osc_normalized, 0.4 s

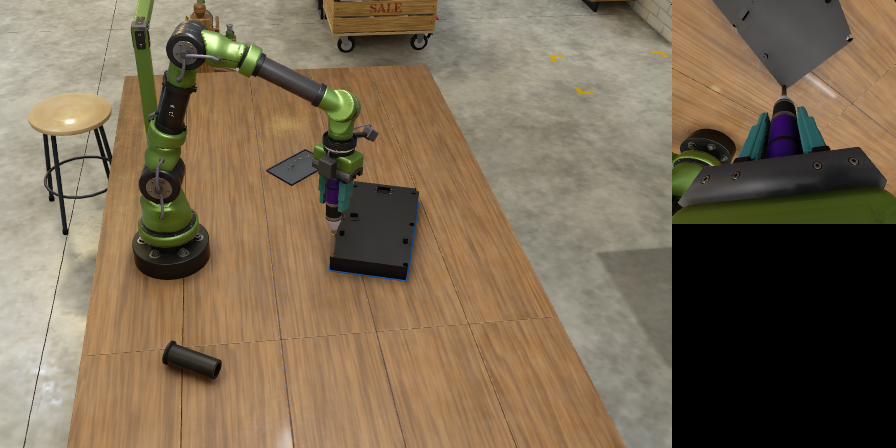R 355 -83 948, -5 -3 -100, 71 -71 -1, 37. Camera 143 -1389 1902, 13 78 -61, 99 -14 3

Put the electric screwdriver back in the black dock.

[-0.008, -0.008, 0.000, 0.000, 0.000, 0.000, 0.38]
